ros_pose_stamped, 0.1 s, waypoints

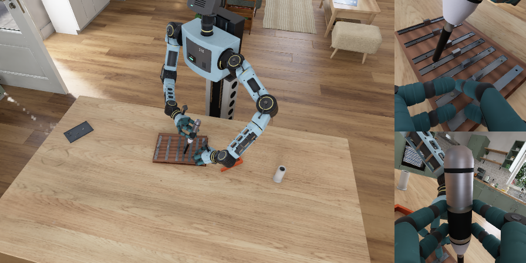R 417 271 174, 17 98 3, 89 -17 42, 26, tips 18 -21 130, 19 20 130, -19 21 131, -19 -21 131. L 428 318 55, 7 -82 -57, -100 -8 0, 0, tips 1 -1 132, 19 -13 105, -19 -13 106, -19 13 106. Base. Camera 955 875 1166, -44 -46 -77, -72 69 -1
right_pose: {position: {x: 0.4167, y: 0.2710, z: 0.1739}, orientation: {x: -0.425, y: -0.553, z: -0.634, w: 0.332}}
right_gripper: {position: 0.0256}
right_thumb: {thumb_x: 0.0184, thumb_y: -0.0215, thumb_z: 0.1305}
right_index: {index_x: 0.0186, index_y: 0.0204, index_z: 0.1305}
right_middle: {middle_x: -0.0186, middle_y: 0.0205, middle_z: 0.1307}
right_ring: {ring_x: -0.0186, ring_y: -0.0213, ring_z: 0.1307}
left_pose: {position: {x: 0.4281, y: 0.3179, z: 0.0549}, orientation: {x: 0.654, y: -0.600, z: 0.338, w: 0.313}}
left_gripper: {position: 0.0000}
left_thumb: {thumb_x: 0.0014, thumb_y: -0.0005, thumb_z: 0.1319}
left_index: {index_x: 0.0186, index_y: -0.0128, index_z: 0.1053}
left_middle: {middle_x: -0.0186, middle_y: -0.0126, middle_z: 0.1058}
left_ring: {ring_x: -0.0186, ring_y: 0.0127, ring_z: 0.1058}
base: {forward: 0.0000, left: 0.0000, turn_left: 0.000}

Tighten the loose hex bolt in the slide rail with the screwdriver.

right_pose: {position: {x: 0.4171, y: 0.2685, z: 0.1810}, orientation: {x: -0.429, y: -0.549, z: -0.635, w: 0.333}}
right_gripper: {position: 0.0115}
right_thumb: {thumb_x: 0.0182, thumb_y: -0.0013, thumb_z: 0.1225}
right_index: {index_x: 0.0186, index_y: -0.0107, index_z: 0.1145}
right_middle: {middle_x: -0.0186, middle_y: -0.0115, middle_z: 0.1147}
right_ring: {ring_x: -0.0196, ring_y: 0.0109, ring_z: 0.1148}
left_pose: {position: {x: 0.4277, y: 0.3175, z: 0.0639}, orientation: {x: 0.651, y: -0.602, z: 0.338, w: 0.316}}
left_thumb: {thumb_x: 0.0006, thumb_y: -0.0012, thumb_z: 0.1315}
left_index: {index_x: 0.0186, index_y: -0.0129, index_z: 0.1052}
left_middle: {middle_x: -0.0186, middle_y: -0.0127, middle_z: 0.1058}
left_ring: {ring_x: -0.0186, ring_y: 0.0129, ring_z: 0.1059}
base: {forward: -0.0005, left: 0.0003, turn_left: 0.000}
